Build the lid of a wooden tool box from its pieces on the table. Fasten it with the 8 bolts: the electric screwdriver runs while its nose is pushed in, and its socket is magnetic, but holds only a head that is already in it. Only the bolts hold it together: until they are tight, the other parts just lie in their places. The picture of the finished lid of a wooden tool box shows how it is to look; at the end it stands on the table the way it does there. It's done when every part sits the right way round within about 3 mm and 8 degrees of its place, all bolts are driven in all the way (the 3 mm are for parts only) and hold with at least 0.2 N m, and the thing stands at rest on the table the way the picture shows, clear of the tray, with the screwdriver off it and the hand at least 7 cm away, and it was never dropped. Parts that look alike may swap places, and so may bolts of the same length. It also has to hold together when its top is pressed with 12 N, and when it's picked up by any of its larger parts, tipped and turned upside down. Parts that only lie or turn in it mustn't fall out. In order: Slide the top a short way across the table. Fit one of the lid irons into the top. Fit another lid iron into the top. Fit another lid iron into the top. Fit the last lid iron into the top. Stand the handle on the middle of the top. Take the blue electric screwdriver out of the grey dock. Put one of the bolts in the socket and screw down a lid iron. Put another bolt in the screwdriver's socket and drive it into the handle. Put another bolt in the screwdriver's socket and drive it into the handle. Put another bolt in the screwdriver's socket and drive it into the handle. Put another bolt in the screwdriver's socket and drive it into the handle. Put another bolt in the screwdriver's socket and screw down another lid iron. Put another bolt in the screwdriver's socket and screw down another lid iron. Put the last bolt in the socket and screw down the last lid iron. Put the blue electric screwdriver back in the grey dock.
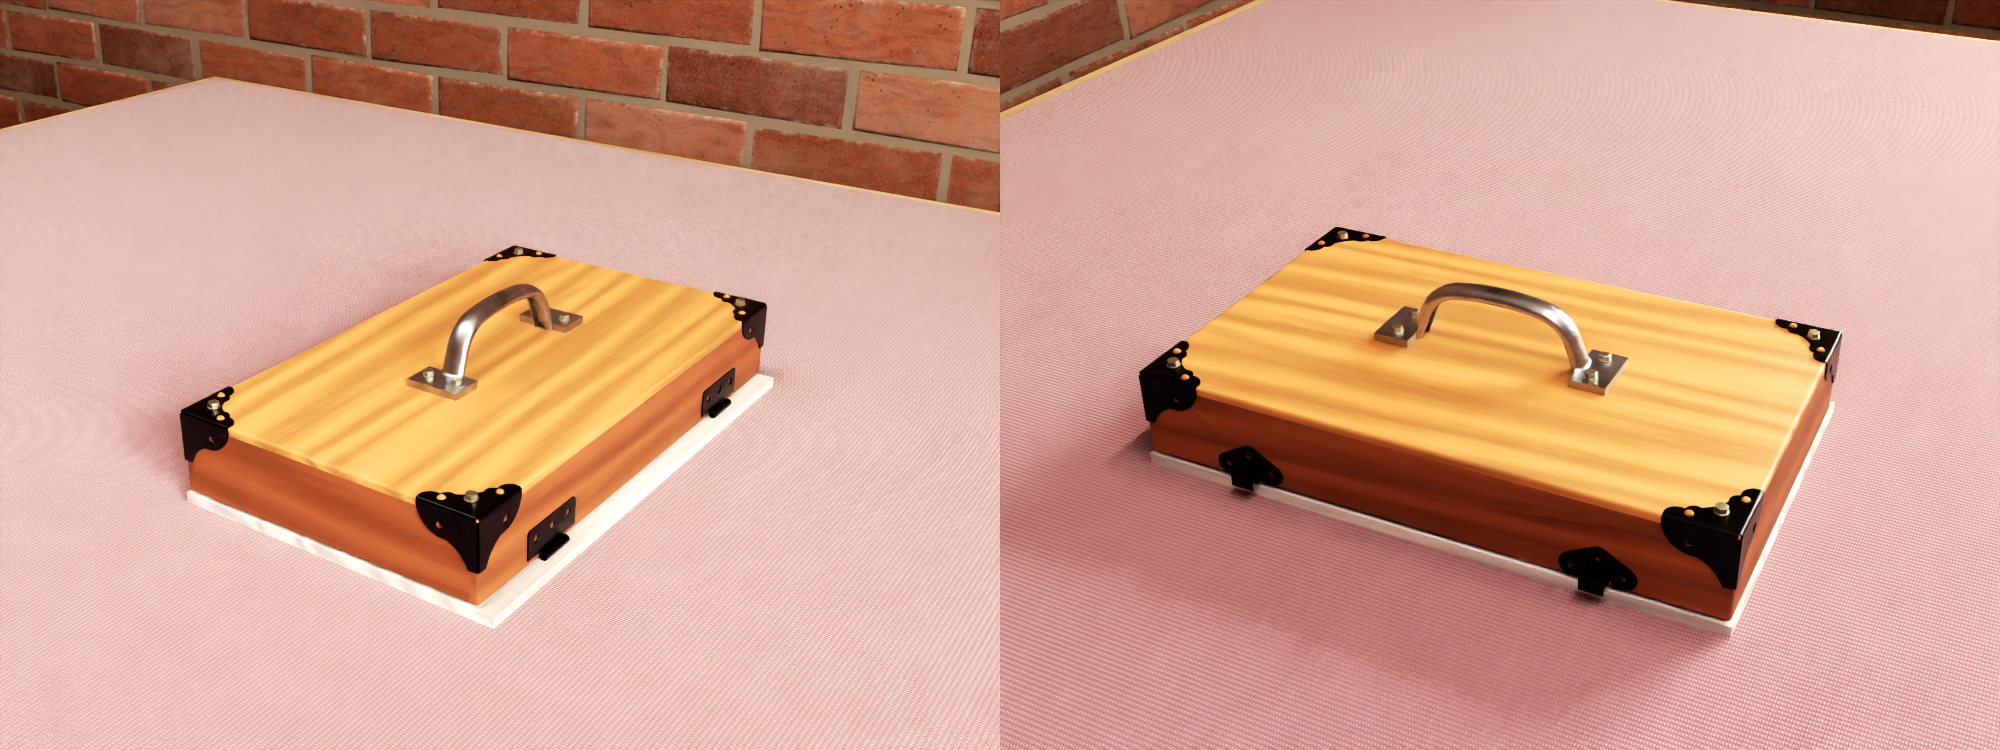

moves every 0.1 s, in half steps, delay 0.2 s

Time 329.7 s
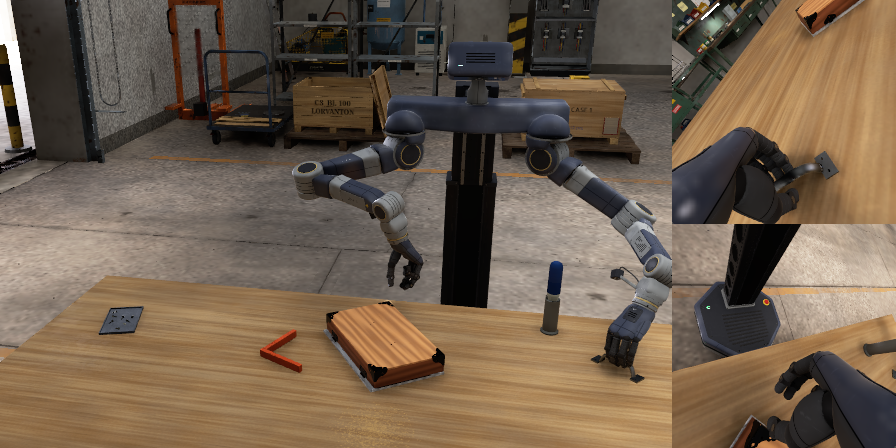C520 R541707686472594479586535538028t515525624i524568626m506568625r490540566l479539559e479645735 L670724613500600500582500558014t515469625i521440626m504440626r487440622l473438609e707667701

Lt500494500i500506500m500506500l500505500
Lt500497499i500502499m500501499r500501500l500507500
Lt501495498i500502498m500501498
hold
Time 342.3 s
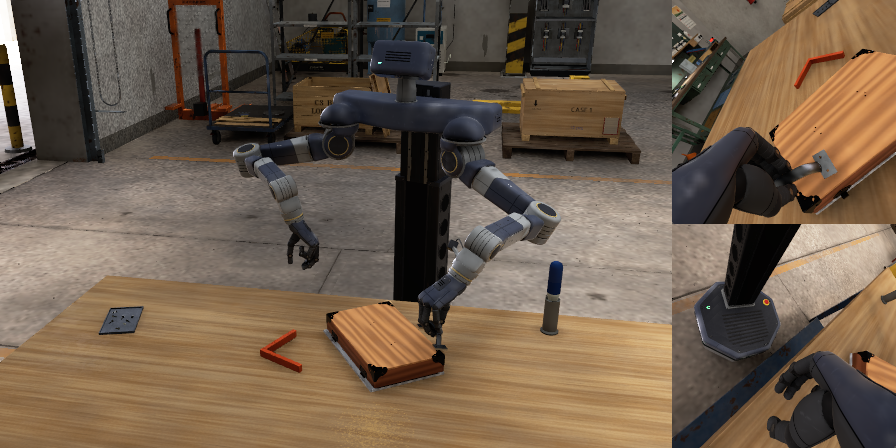C520 R469707725466594490594535505028t515525624i524568626m506568625r490540566l479539559e428645793 L553701615501600498595500531001t515464624i521447626m504448625r487440621l472452609e632659676

L444498533497490497500
L451498528497492497500
L457496524497494500500
L466498520497494500500
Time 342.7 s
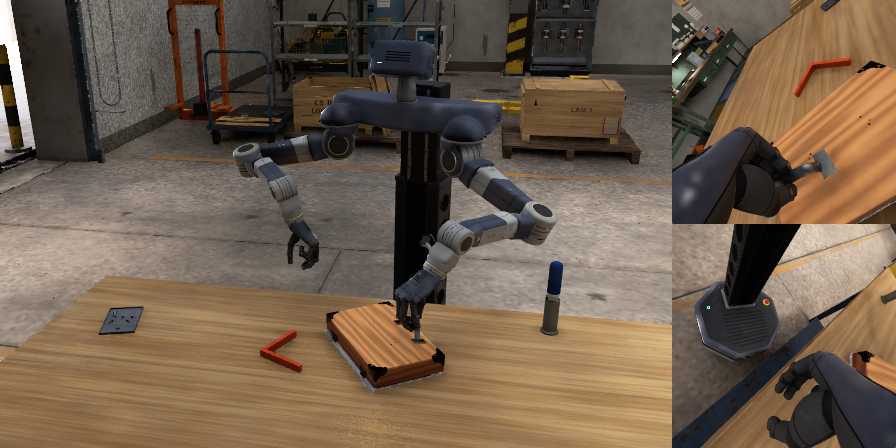C520 R469707725466594490594535505028t515525624i524568626m506568625r490540566l479539559e428645793 L540702622503600495593499537001t515464624i521447626m504448625r487440621l472452609e629658673

L475500516
L484498512499498499500e491494489
hold
hold
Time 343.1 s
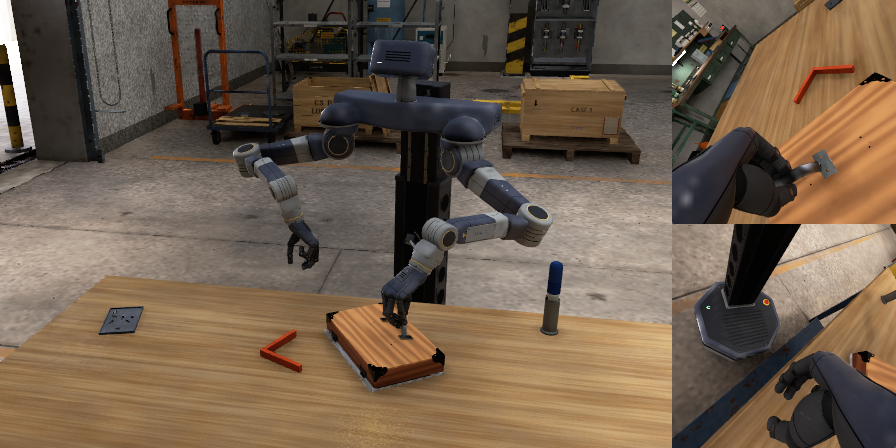C520 R469707725466594490594534505028t515525624i524568626m506568625r490540566l479539559e428646793 L534702625504600494591499540001t515464624i521447626m504448625r487440621l472452609e626658671

L501498501
hold
hold
hold
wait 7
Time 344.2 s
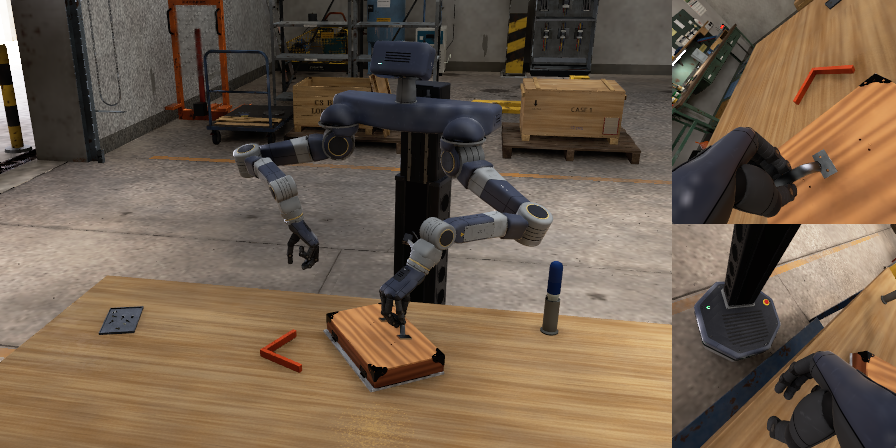C520 R469707725466594490594534505028t515525624i524568626m506568625r490540566l479539559e428646793 L534702625504600494591499540001t515464624i521447626m504448625r487440621l472452609e626657671

hold
hold
hold
hold
hold
hold
hold
hold
hold
Lt500496499
hold
hold
hold
hold
hold
hold
Lt501496499
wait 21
L499498504
L492504517500498500500
L483510534499498499500
L478512545497498497500t500496499
L474514550497498497500
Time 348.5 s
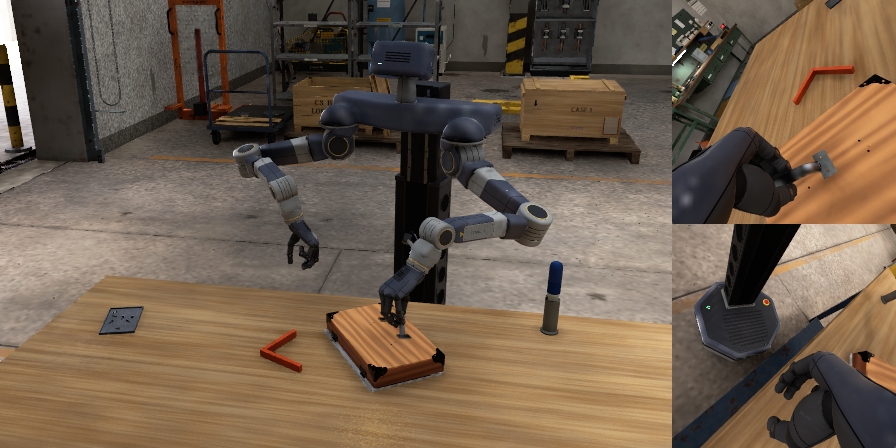C520 R469707725466594490594534505028t515525624i524568626m506568625r490540566l479539559e428646793 L533703627504600494591499541001t515464624i521447626m504448625r487440621l472452609e626658671

L477514547497498497500
L482512538e489504498
L490512523
L496514510
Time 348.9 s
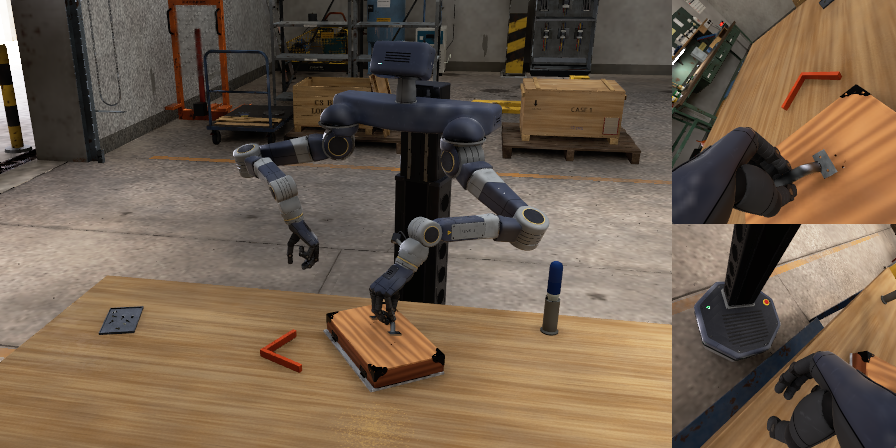C520 R469707725466594490594534505028t515525624i524568626m506568625r490540566l479539559e428646793 L528706637506599492590498543001t514464624i521447626m504448625r487440621l472452609e624661671

L500510503t501496499
hold
hold
hold
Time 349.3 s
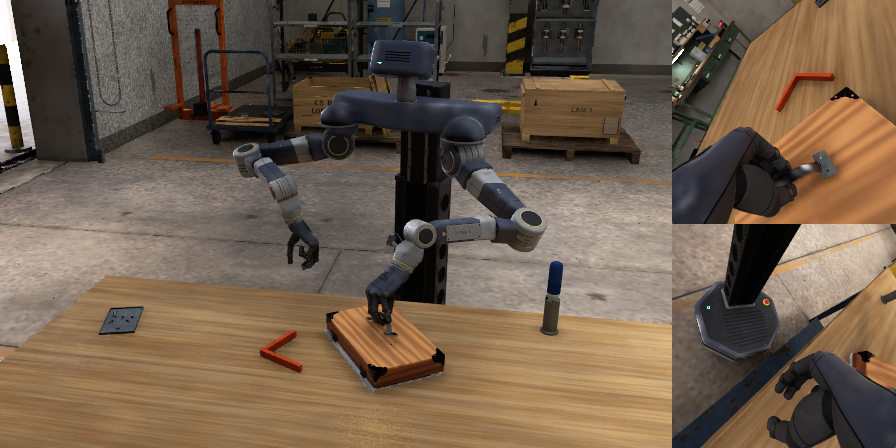C520 R469707725466594490594534505028t515525624i524568626m506568625r490540566l479539559e428645793 L527708638506599492590498543001t515464624i521447626m504448625r487440621l472452609e624662672

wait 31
L501498501503498497500
L501498501504496493500
L501500499505494491500
L500500500505496494500i500503499
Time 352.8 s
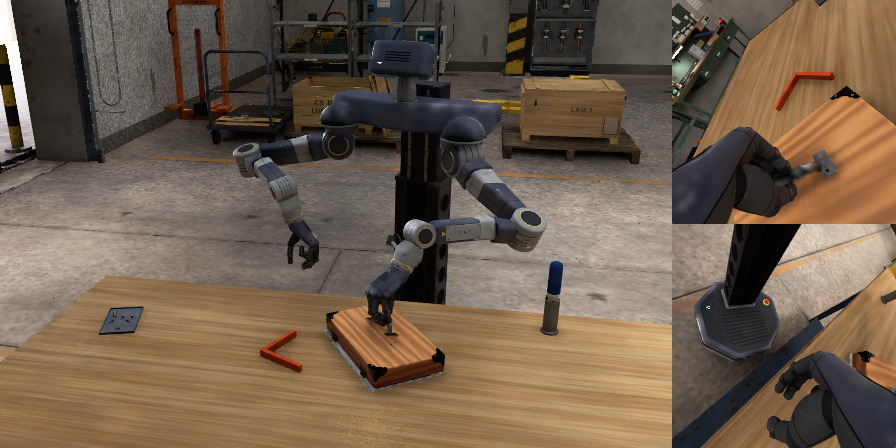C520 R469707725466594490594535505028t515525624i524568626m506568625r490540566l479539559e428645793 L527708638509599494590494544001t515464624i521447626m504448625r487440621l472452609e622661671

hold
hold
hold
L501498501
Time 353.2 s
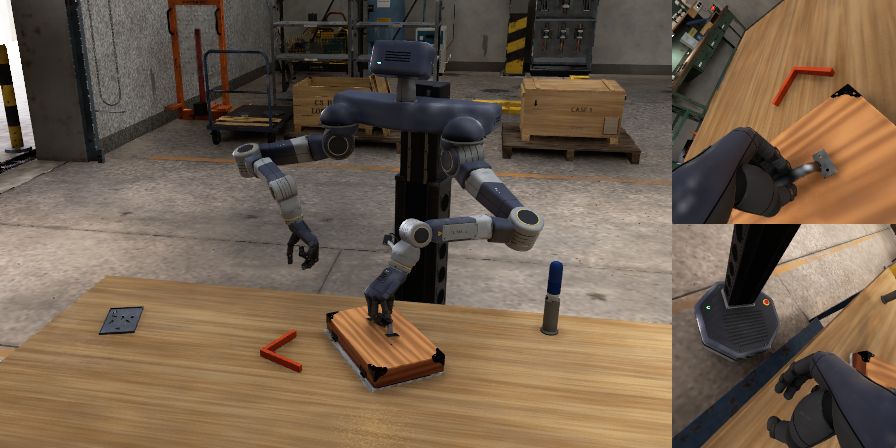C520 R469707725466594490594534505028t515525624i524568626m506568625r490540566l479539559e428645793 L527709638512599496589491545001t515464624i521447626m504448625r487440621l472452609e621660669

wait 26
L500500500501500499500
L499502499505500494500
L498504496511500491500
L498504496511500491500
L497502497509500492500
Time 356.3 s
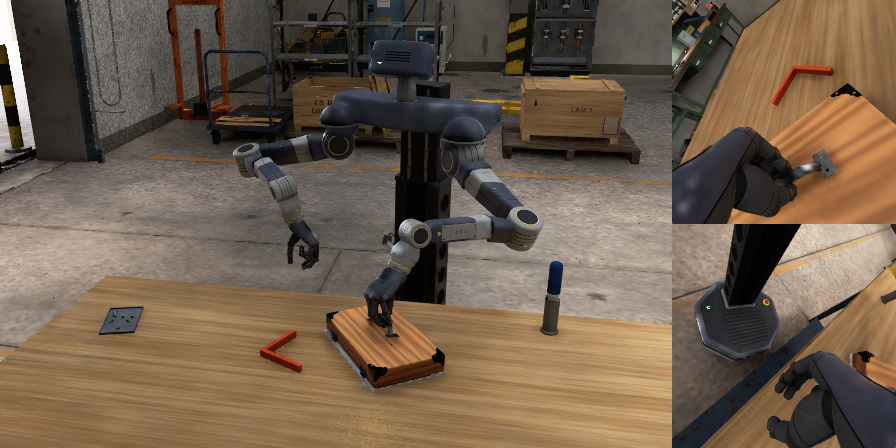C520 R469707725466594490594534505028t515525624i524568626m506568625r490540566l479539559e428645793 L527709638516599501588486545001t515464624i521447626m504448625r487440621l472452609e618659668

L497502500508500494500
L500500500505500494500
hold
hold
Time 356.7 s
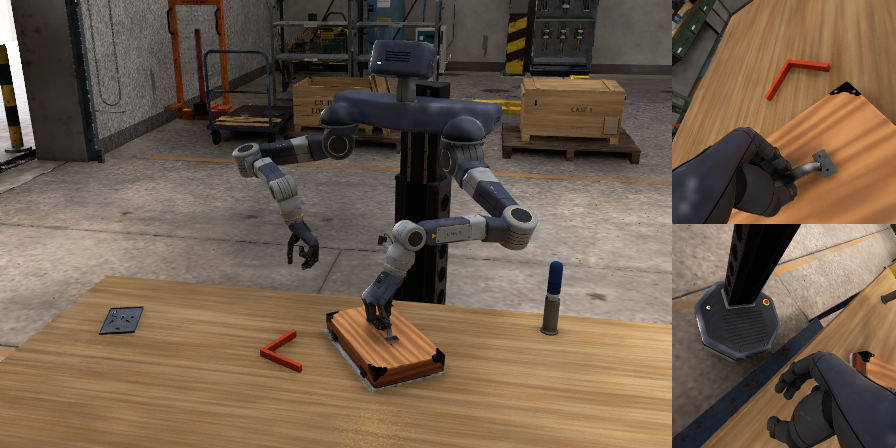C520 R469707725466594490594534505028t515525624i524568626m506568625r490540566l479539559e428645793 L527710637521598507587478544001t515464624i521447626m504448625r487440621l472452609e615657665

hold
hold
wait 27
L500502500503502500500
L500504500506502500500
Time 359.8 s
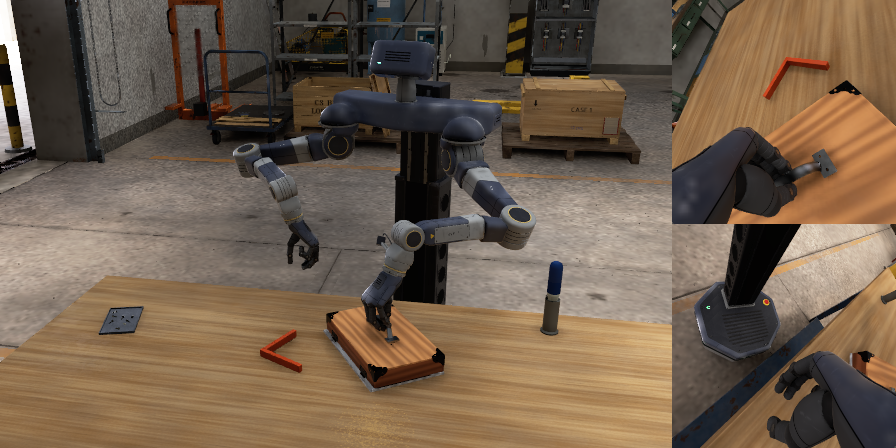C520 R469707725466594490594534505028t515525624i524568626m506568625r490540566l479539559e428645793 L527710637521597507587478544001t515464624i521447626m504448625r487440621l472452609e614657665

hold
hold
hold
hold
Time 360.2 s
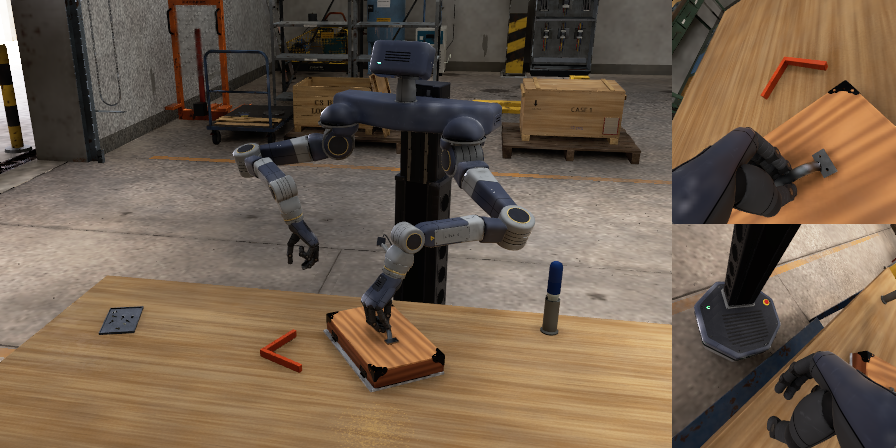C520 R469707725466594490594534505028t515525624i524568626m506568625r490540566l479539559e428645793 L527711637522597509588477542001t515464624i521447626m504448625r487440621l472452609e614657665

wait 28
L500500500
hold
L501502501
hold
L503502500
hold
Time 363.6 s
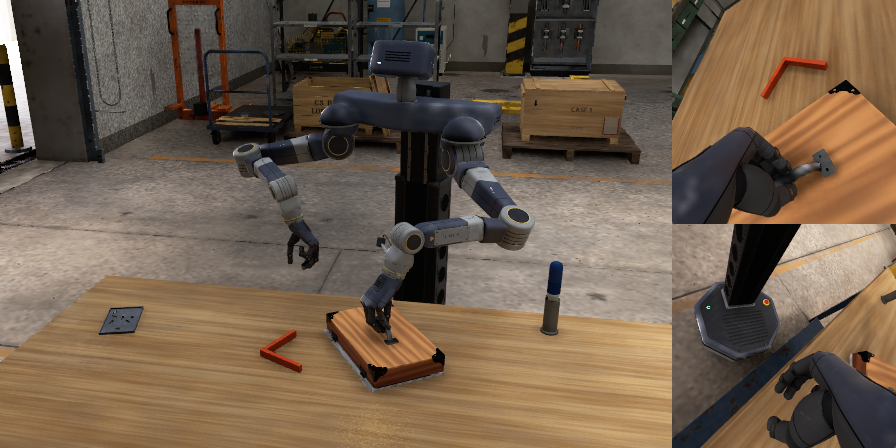C520 R469707725466594490594534505028t515525624i524568626m506568625r490540566l479539559e428645793 L527711637522597509588477542001t515463624i521447626m504448625r487440621l472452609e614658665

L501500501
L500500503
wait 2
Lt500496499m500501499
Ll500499500
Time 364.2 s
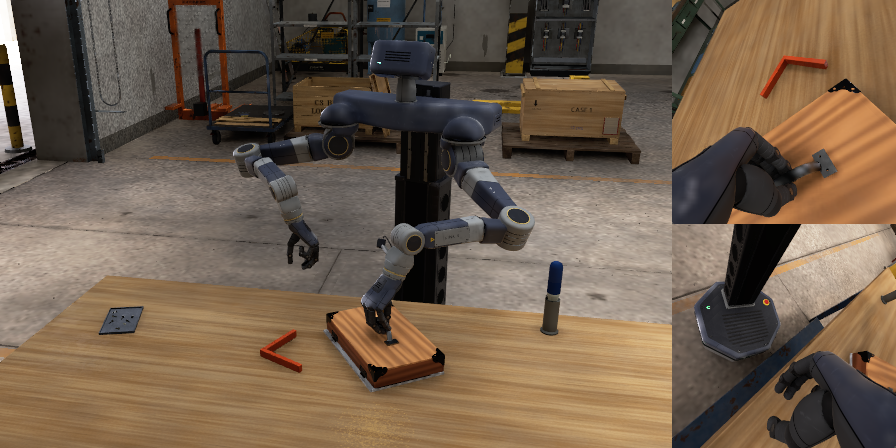C520 R469707725466594490594534505028t515525624i524568626m506568625r490540566l479539559e428645793 L527712637522597509588477542000t515461624i521449625m504449625r487441621l472451609e614658665

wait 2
Lt500499500i500501500l500501500
Lt500501500i500499500l500501500
Lt500502500i500498500m500498500r500498500l500499500
Lt500505500i500492501m500493501r500495500l500494500
Lt500508500i500489500m500489500r500491500l500488500
Lt500506500m500491500r500495500l500484501
Lm500494500r500499500l500490500
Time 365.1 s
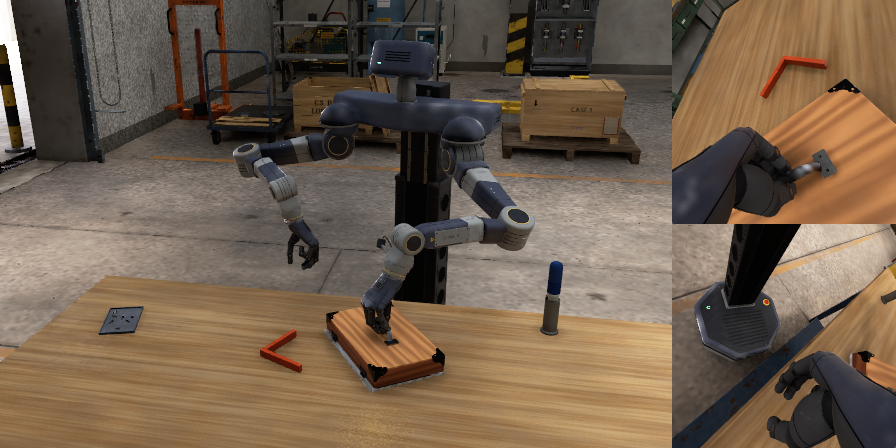C520 R469707725466594490594534505028t515525624i524568626m506568625r490540566l479540559e428645793 L526712637521597509588477542004t515464624i521444626m504445625r487437621l472448609e614658665

Lr500504500l501494500
L501498501t500505500i500495500m500494500r500499500l501494499
L501496501t500502500i500498500m500498500r500500501l500497500
L501488501t500510500i500490500m500491500r500491500l500490500
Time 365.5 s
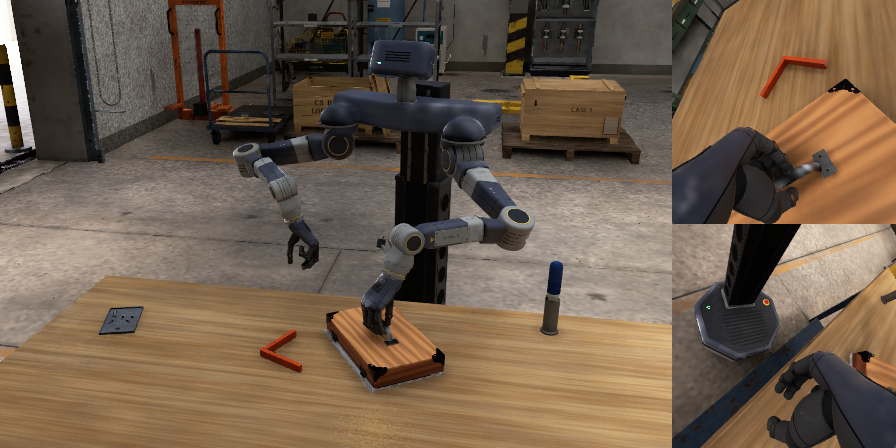C520 R469707725466594490594534505028t515525624i524568626m506568625r490540566l479540559e428645793 L527712637522597509588477542016t515469624i521438625m504437625r487436621l472435610e614658665

L501478501t500503500i500497500m500497500r500497500l500498500e501484493
L501466501t500510500i500490500m500490500r500491500l500491500
L500456503t500502500i500496500m500496500r500497500l500497500
L500448503t500510500i500491500m500491500r500491500l500490500
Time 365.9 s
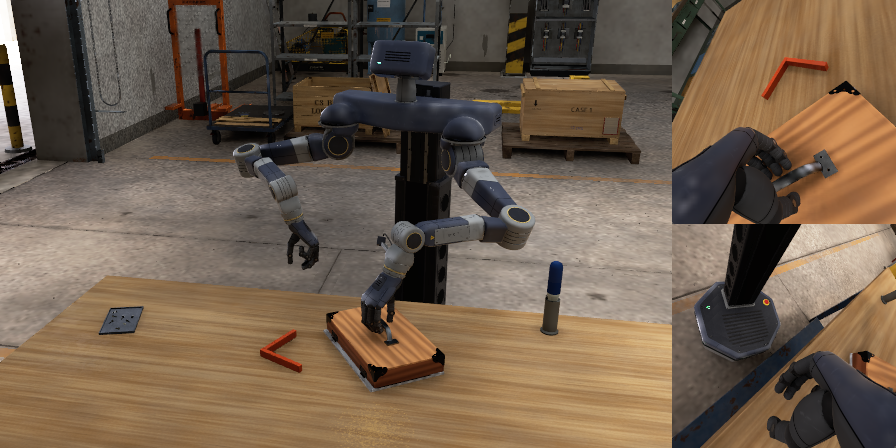C520 R469707725466594490594534505028t515525624i524568626m506568625r490540566l479540559e428646793 L527709637522597509588477542031t515476624i521430625m504430625r487430621l472428610e614655664

L500444503t500512500i500490500m500490500r500489500l501492500
L500460503i500491500
L501484501500502500500l500495499
L501496501
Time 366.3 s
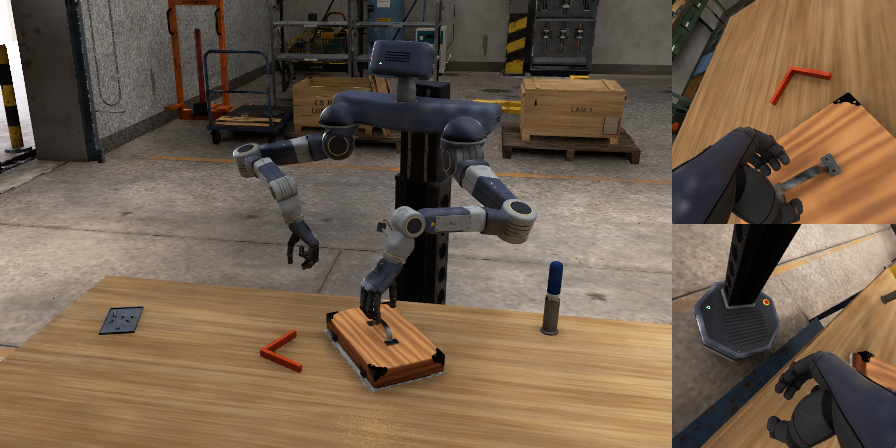C520 R469707725466594490594534505028t515525624i524568626m506568625r490540566l479540559e428646793 L526698637521597509588477542053t515487624i521419625m504419625r487419622l473417610e614651663

hold
Ll500499500
hold
hold
hold
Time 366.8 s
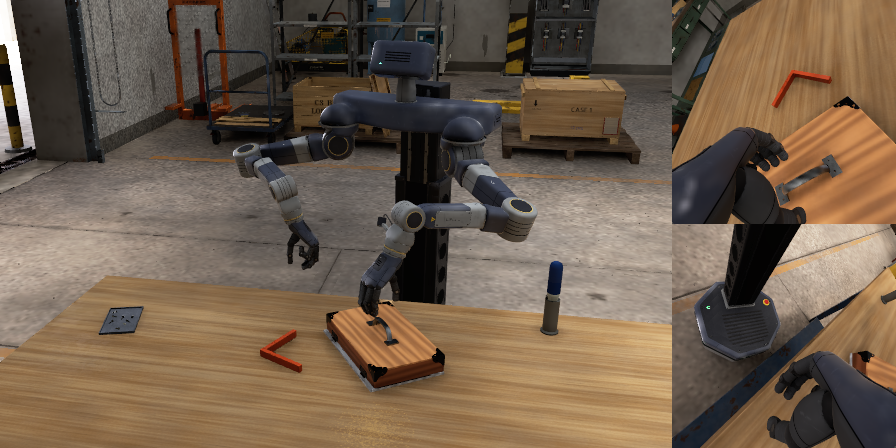C520 R469707725466594490594534505028t515525624i524568626m506568625r490540566l479540559e428646793 L526697637522597509588477542060t515491624i521416625m504416625r487415622l472413609e614651663

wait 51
Lt508495501i501492500m500497501
Lt532479499i504476496m500482502r499491500l499498500
Lt551455486i509454483m501453494r497473497l494488496
Lt545434467i511452474m502443483r493455488l486476488
Lt521439463m502453477r492452478l482470479
Lt504462474i505482483m501474481r493464475l485475477
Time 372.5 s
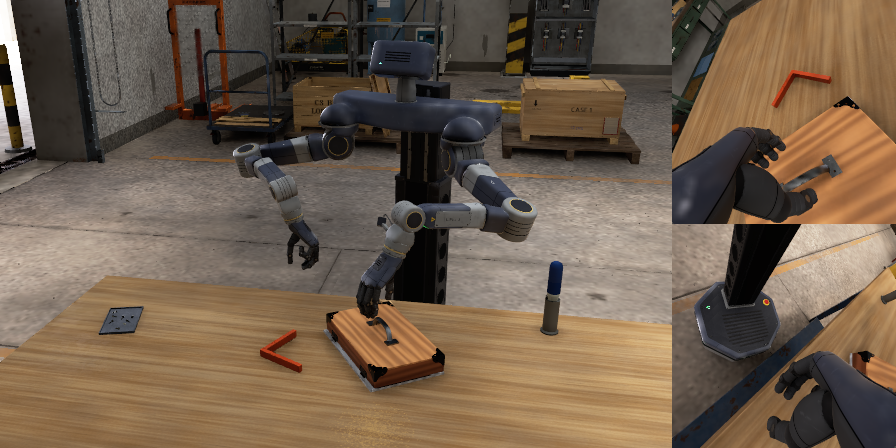C520 R469707725466594490594534505028t515525624i524568626m506568625r490540566l479540559e428646793 L526697637522597509588477542066t557463619i527381617m504383625r485397621l469406607e614651663

Lt498486490i502492490m500486486r496482482
Lt498496498
Lt499498499
hold
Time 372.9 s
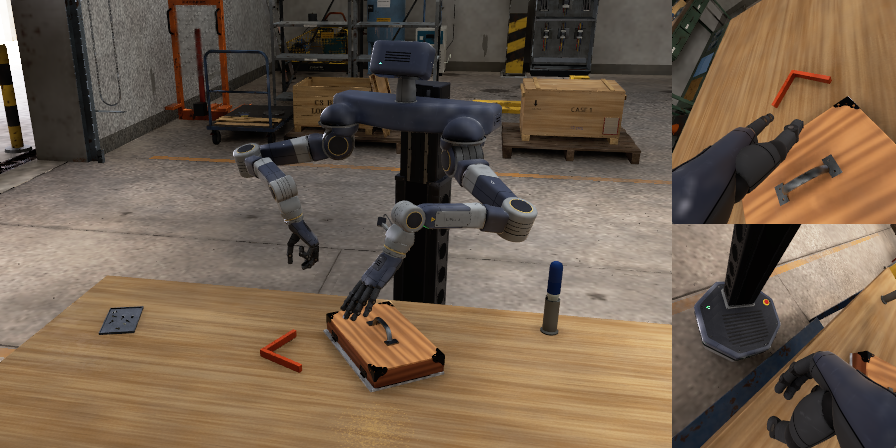C520 R469707725466594490594534505028t515525624i524568626m506568625r490540566l479540559e428646793 L526697637522597509588477542049t570414587i534355595m505345600r477354596l452377583e614651663

hold
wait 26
B500500501
B500500508
B500500520
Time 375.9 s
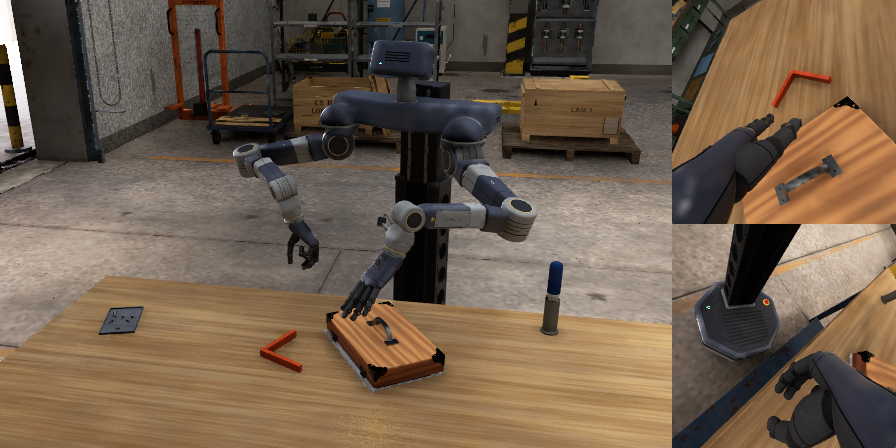C520 R469707725466594490594534505028t515525624i524568626m506568625r490540566l479540559e428646793 L527697637522597509588477542047t569412587i534357597m505343598r477355597l451376582e614651663

B500500533
B500500544
B500500553
B500500561
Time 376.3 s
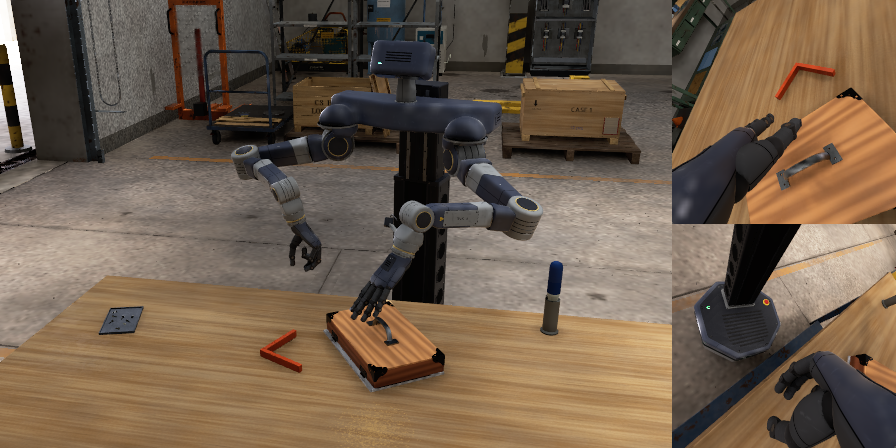C520 R472707718467594488593534512028t515525624i524568626m506568625r490540566l479540559e427646781 L537697635521597511585477548047t569412587i534357597m505343598r477355597l451376582e624651668

B500500568
B500500574
B500500576
B499500576
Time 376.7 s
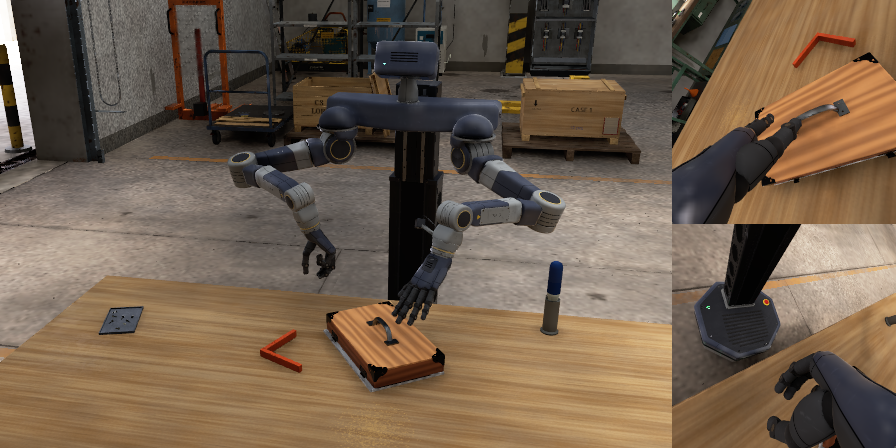C520 R485707703470594482589534529028t515525624i524568626m506568625r490540566l479540559e428646755 L564697634518597514574477563047t569412587i534357597m505343598r477355597l451376582e644651684

B499500574
B500500570
B500500564
B500500556
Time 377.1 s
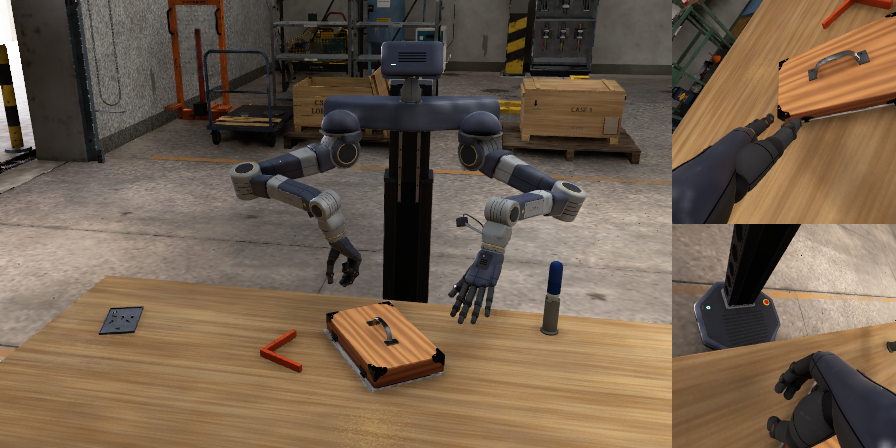C520 R503707689475594475580534549028t515525624i524568626m506568625r490540566l479540559e436646727 L596697640514597518557477578047t569412587i534357597m505343598r477355597l451376582e662651707

B500500547
B500500536
B500500524
B500500512
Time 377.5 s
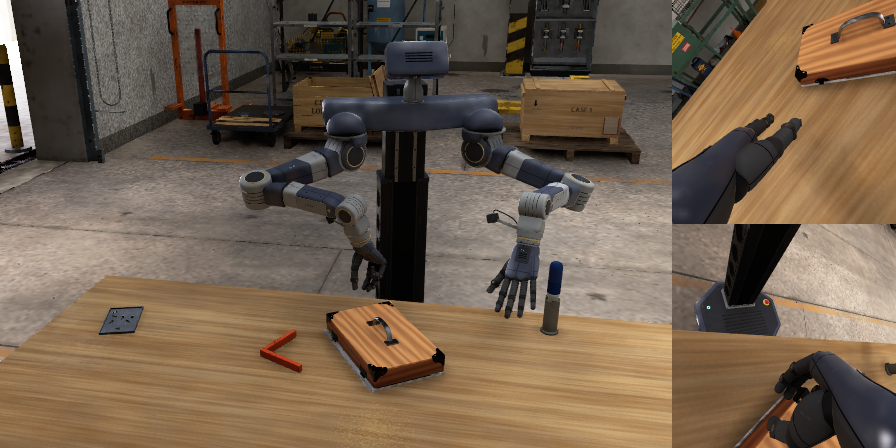C520 R518707682479594472571535561028t515525624i524568626m506568625r490540566l479540559e445646710 L617697648511597520544477587047t569412587i534357597m505343598r477355597l451376582e671651723

hold
hold
hold
hold
